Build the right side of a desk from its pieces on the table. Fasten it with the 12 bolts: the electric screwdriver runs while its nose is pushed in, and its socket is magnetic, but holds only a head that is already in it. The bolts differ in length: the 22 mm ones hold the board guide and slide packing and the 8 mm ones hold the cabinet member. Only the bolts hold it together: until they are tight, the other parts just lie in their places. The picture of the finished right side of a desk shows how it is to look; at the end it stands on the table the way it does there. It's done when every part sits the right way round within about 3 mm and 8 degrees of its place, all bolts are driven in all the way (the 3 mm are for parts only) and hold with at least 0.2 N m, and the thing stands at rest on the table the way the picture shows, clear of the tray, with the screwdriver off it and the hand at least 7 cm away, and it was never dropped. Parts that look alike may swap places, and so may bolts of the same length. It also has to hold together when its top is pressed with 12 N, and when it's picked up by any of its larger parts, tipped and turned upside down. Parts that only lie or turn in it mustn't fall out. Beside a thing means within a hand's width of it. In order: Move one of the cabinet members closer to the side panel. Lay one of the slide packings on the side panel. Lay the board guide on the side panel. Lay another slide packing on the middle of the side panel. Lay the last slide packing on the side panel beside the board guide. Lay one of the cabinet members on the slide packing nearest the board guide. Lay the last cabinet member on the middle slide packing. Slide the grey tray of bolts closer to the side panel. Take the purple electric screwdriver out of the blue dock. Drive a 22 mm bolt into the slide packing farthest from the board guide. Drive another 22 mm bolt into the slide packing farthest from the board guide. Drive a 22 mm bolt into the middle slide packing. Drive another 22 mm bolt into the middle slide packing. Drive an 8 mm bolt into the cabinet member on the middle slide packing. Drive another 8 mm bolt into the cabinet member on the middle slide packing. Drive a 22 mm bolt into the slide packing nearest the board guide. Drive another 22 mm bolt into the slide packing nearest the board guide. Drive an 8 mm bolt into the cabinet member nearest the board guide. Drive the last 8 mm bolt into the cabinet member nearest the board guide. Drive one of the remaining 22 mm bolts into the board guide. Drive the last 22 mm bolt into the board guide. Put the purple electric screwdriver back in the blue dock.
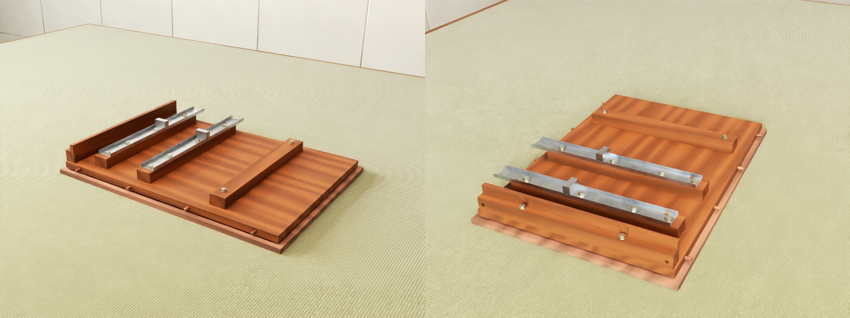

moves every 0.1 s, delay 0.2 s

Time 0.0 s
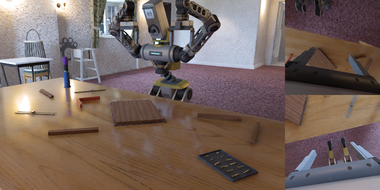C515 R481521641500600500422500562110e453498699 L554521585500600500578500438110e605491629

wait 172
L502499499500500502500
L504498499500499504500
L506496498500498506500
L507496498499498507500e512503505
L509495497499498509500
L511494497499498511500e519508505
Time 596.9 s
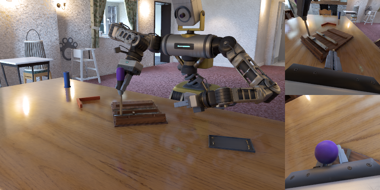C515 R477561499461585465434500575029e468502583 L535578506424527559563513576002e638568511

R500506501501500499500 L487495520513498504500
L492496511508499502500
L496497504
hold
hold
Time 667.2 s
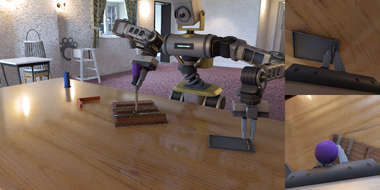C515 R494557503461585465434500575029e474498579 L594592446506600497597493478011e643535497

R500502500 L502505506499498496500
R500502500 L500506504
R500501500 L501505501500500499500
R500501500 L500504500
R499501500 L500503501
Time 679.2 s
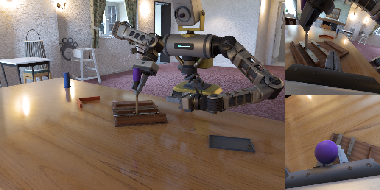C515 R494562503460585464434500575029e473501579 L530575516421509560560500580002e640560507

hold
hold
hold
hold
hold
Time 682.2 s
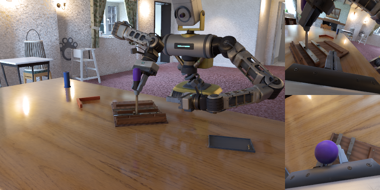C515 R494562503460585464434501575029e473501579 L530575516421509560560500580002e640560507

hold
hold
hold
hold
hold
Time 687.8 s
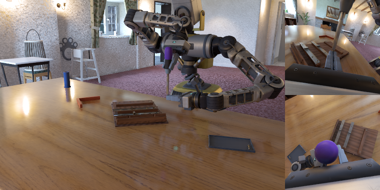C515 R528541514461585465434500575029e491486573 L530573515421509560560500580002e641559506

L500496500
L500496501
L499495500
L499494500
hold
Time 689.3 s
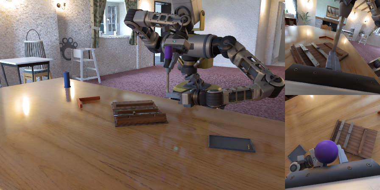C515 R528540514461585465434500575029e491486573 L529571515421509560560500580000e640559506

L501503500
L501502500
hold
hold
hold
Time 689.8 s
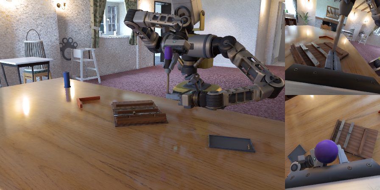C515 R528541514461585465434501575029e490486573 L529572515421509560560500580002e640559506

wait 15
L500500500500500501514
L500500500500500501508
L500501501
hold
hold
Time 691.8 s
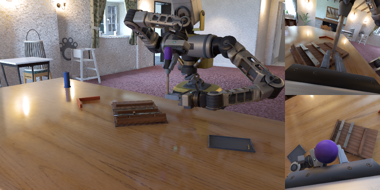C515 R528541514461585465434500575029e490487573 L529572515421508560560501580010e640559506

L501500499
L503500497
R500497500 L507501493499500499500
R500496500 L510501490497500499500
R499495499e501495503 L515502485493501498500
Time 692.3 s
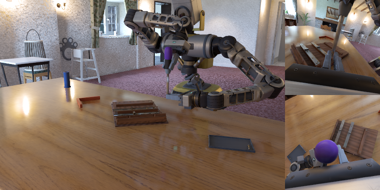C515 R528541514461585465434500575029e490486573 L531572514421509560560501580010e641559506

R497495496 L519504479488502497500
R493498491 L522506470481504496500
R487503485 L524508463476505495500
R480510477 L527510460474506494500
R476516472 L529511459473508493500
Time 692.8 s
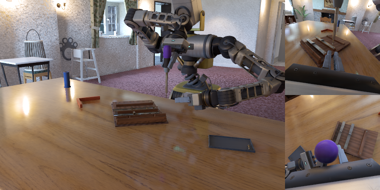C515 R525540510461585465434500575029e490487573 L541575500425531558565519574010e645551504

R476519472 L529512459473509492500e499482492
R479518474 L528511459473510492500
R485515480 L529509459474512491500
R491512488 L530508459475513490500
R496508494 L531508460476514490500
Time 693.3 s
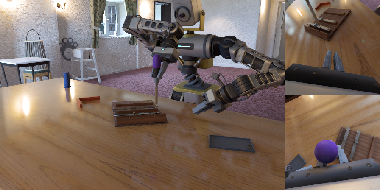C515 R513550496461585466434500575029e489495570 L558581477442568545580539545010e644543500

R500504498 L531508460477515489500
L530509459479516488500
L530509459480517487500
L529508460480518486500
L528507461481519486500
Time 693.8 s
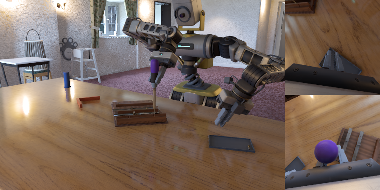C515 R513552494461585465434500575029e489497569 L575585455470592525595530504010e638539496

L525507463484517487500
L522507466487515487500
L516506474490512490500
L510506482493508494500
L505507491496504497500
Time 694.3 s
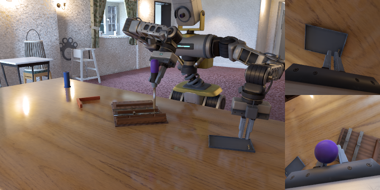C515 R513552494461585465434500575029e489497569 L588588436497600504595504470010e632536493

L502505497e501498500
L500503500
L500500500499500500500
hold
hold
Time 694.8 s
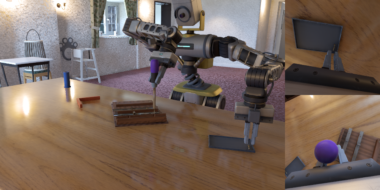C515 R513552494461585465434500575029e489497569 L590591434500600500594500467010e631536493

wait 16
L500501500
R501501501 L501502502500499500500
R501503501e501498500 L502503504500497500500
R501503501 L503504505500497500500
R502503501 L502506505500497500500
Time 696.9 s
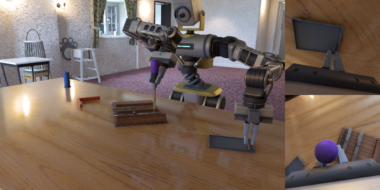C515 R513553495461585465434500575029e489497569 L590591435500600499595500469010e632536493

R502503500 L502506504
R501502500 L501505502500499500500
R500501500 L500504501
L500504501
R499501500 L500504501
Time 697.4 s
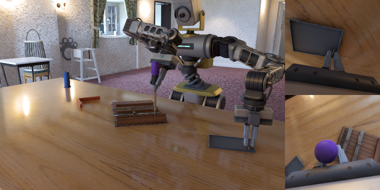C515 R513555495461585465434500575029e489497569 L591594436500600499596500472010e634537494

L499504500
R500501500 L499503500
R500500499 L500503500
R499500499 L501502500
R499501499 L501502500
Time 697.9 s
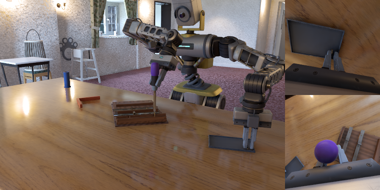C515 R513555494461585465434500575029e489498568 L591596437500600500596500472010e634538494

R500502500 L500502500
R501503501 L500502500
R501503501 L500502500
R500502500
R500501500
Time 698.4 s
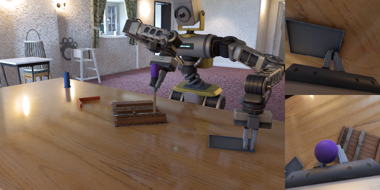C515 R513557494461585465434500575029e489499568 L591597437500600499596500472010e634538494

R500501500
hold
hold
hold
hold
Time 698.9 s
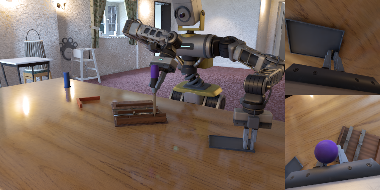C515 R513558494461585465434500575029e489499568 L591597437500600500596500472010e634538494

hold
hold
hold
hold
hold
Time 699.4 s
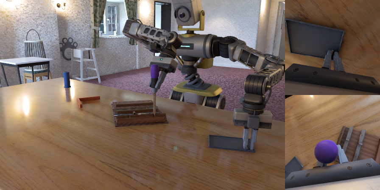C515 R513558494461585465434500575029e489499568 L591597437500600500596500472010e634538494

L500502500500500500490
R501501500
R501503499
R501505499
R501504499
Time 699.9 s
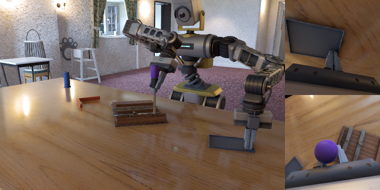C515 R513558494461585465434500575029e489499568 L591597436500600500596500472002e634538494

R501504500
R501504500 L500501500
R501506501 L500499500
R501506501 L500495501
L497488504501498501500
